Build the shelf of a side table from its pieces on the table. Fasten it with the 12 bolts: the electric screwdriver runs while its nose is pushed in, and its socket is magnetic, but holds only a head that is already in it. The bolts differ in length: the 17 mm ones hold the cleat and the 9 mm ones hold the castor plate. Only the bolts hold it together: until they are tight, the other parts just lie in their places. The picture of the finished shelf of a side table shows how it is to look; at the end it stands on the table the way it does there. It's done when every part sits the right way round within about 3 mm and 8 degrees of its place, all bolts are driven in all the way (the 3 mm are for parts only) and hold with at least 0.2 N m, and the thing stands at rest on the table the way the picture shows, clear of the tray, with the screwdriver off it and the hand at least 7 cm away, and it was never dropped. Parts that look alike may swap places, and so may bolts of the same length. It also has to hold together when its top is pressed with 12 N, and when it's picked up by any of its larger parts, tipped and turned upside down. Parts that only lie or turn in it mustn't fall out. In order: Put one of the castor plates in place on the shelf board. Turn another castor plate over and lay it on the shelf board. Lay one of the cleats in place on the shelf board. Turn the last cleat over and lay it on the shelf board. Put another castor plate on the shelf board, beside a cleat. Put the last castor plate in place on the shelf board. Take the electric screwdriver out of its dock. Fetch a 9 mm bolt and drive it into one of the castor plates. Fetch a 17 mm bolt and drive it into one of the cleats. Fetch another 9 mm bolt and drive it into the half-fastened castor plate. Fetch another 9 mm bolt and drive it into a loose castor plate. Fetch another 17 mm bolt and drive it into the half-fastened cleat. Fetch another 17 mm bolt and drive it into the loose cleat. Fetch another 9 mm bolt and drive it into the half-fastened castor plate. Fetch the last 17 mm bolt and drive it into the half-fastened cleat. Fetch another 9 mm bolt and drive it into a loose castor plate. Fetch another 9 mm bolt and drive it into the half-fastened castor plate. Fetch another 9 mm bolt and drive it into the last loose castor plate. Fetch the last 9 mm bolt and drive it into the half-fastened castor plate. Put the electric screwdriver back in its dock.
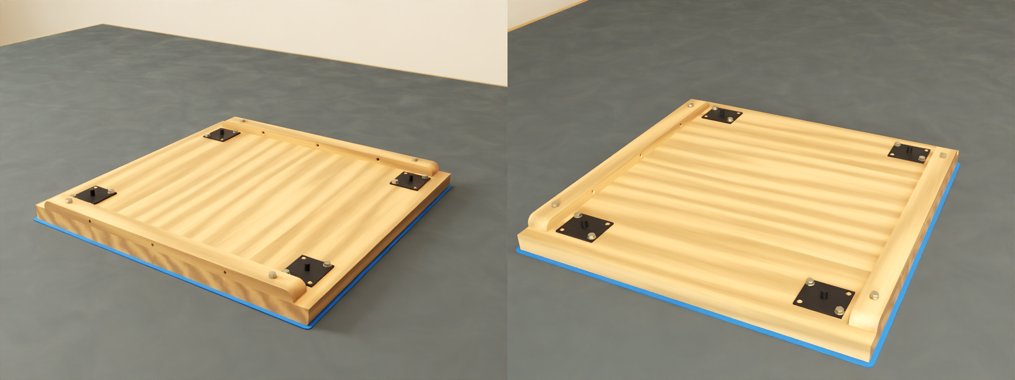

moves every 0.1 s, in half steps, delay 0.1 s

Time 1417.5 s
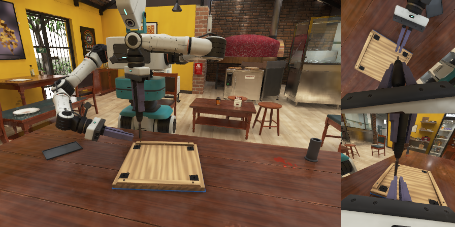C518 R456580435594532513514500401007e360544489 L462558442498600502443497582030e538495442

R433430514e434464520 L470532536500524500500
R440432515 L478532524502516500500e479512494
R448442515e455470522 L490526514502508500500
R462456513 L497516507500504500500
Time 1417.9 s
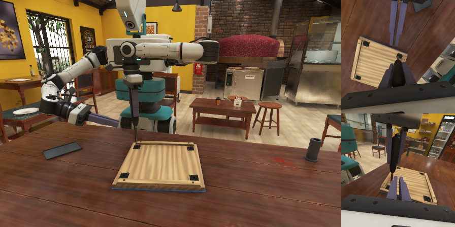C518 R442566438594532513514500401007e345538494 L456565449499600503456497590030e531498440

R477472506 L501512504
R491490504
L500500498
hold
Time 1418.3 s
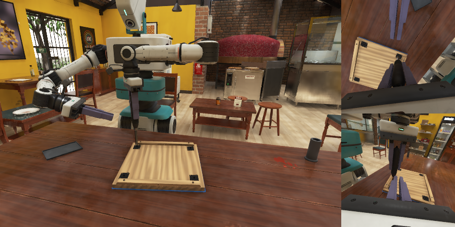C518 R437560439594532513514500401007e341534497 L456568449499600503457497590030e531498439

hold
R500500500
hold
hold
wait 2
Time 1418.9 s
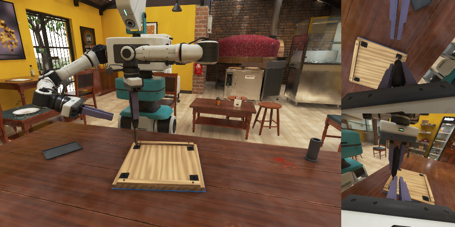C518 R437560439594532514514500401007e341534497 L456568449499600503457497590030e531498439

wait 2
L497500496
L493502493
L490506492
L488508492
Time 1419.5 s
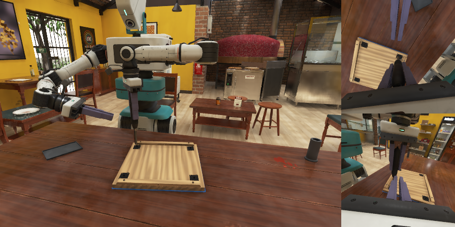C518 R437560439594532514514500401007e341534497 L456568448499600503457497590030e530499439

L491508494
L496506499
L498504500
L498502500
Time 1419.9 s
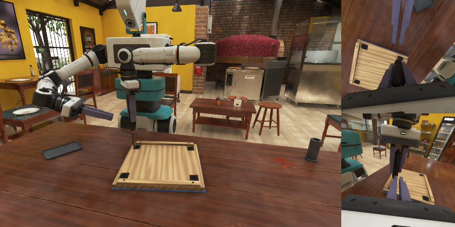C518 R437560439594532514514500401007e341534497 L454570447499600503457497590030e528500439

L500502498
L500502500
L500502500
hold
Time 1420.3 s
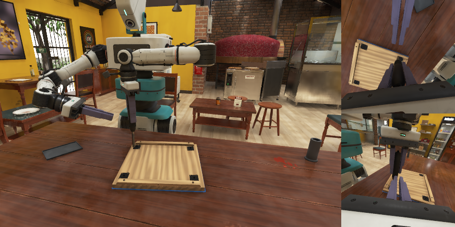C518 R437560439594532514514500401007e341534497 L454571447499600503457497590030e528500439

L500500500
hold
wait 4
L500500500
L500504500
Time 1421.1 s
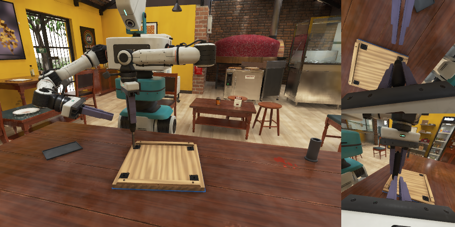C518 R437560439594532514514500401007e341534497 L454572447499600503457497590030e528500439

L500504500
L500502498
L502502498
L504502499
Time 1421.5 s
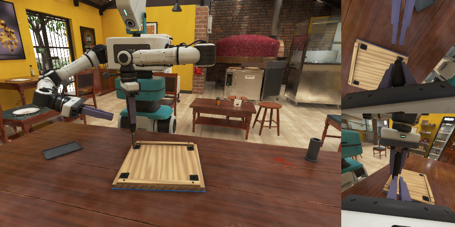C518 R437560439594532514514500401007e341534497 L454572447499600503457496590030e528501439

L504502501
L503500504
L500502502
L496502503
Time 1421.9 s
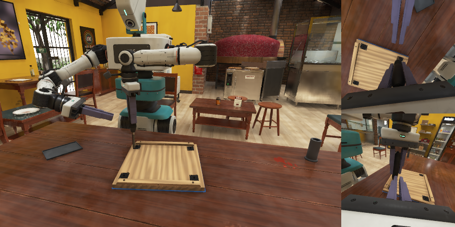C518 R437560439594532514514500401007e341534497 L454572447498600503457497590030e529501439

L496502501
L494502499
L497502496
L499502496
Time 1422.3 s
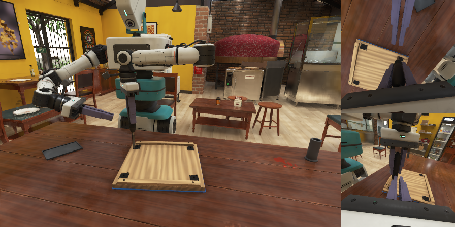C518 R437560439594532514514500401007e341534497 L453572447499600503457497590030e528501439

L502504498
L502508500498500502500
L502510502
L500512500
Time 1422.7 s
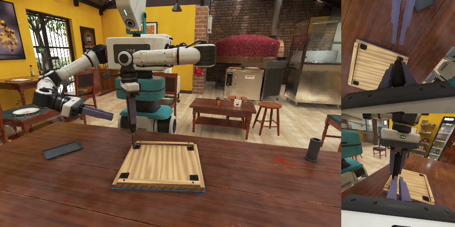C518 R437560439594532514514500401007e341534497 L454573447498600503457496590030e529501439

L500512500
L500512500
hold
L500512500
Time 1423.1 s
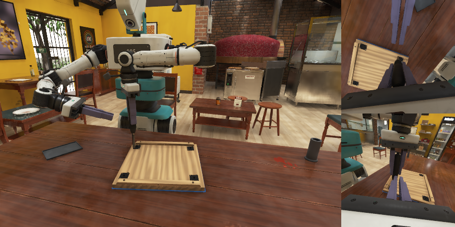C518 R437560440594532514514500401007e341534497 L454573447498600503457497590030e529501439

hold
hold
L500512500
hold
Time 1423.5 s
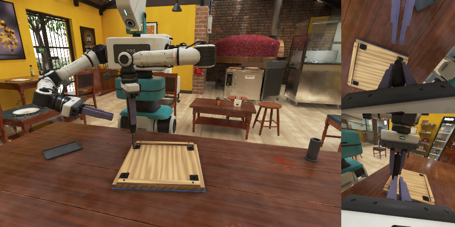C518 R437560440594532514514500401007e341534497 L454573447498600503457497590030e529501439

L500514500
hold
hold
hold
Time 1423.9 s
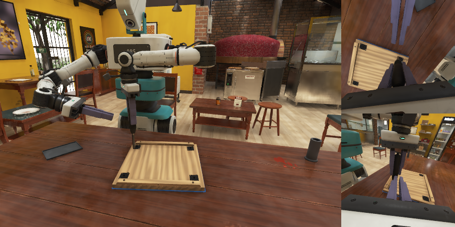C518 R437560440594532514514500401007e341534497 L454573447498600503457497590030e529502439

hold
L500514500
hold
L500514498
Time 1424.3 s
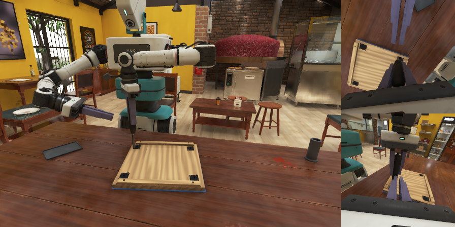C518 R437560440594532514514500401007e341534497 L454573447498600503457497590030e529502439

hold
hold
L500512500
hold
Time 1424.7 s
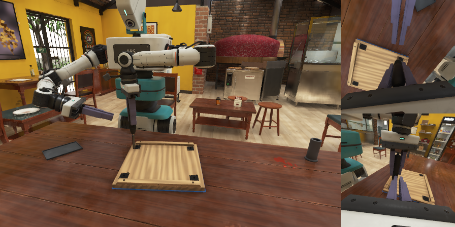C518 R437560440594532514514500401007e341534497 L454574447499600503457497590030e528502439

hold
hold
hold
hold
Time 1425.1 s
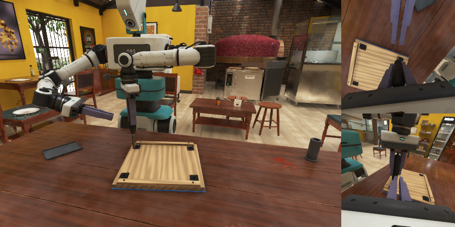C518 R437560439594532514514500401007e341534497 L454574447499600503457497590030e528502439

hold
L500510498
hold
hold
